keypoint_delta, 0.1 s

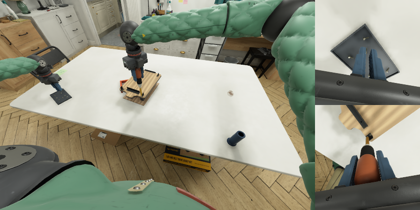R -101 374 516, 3 100 -2, 75 -1 67, 35. L -723 566 632, 0 100 0, 100 0 1, 9. Camera 606, 0 76 65, 100 0 0

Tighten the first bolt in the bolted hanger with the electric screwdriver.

R500503501526500522475501476 L500500500505500500496500500
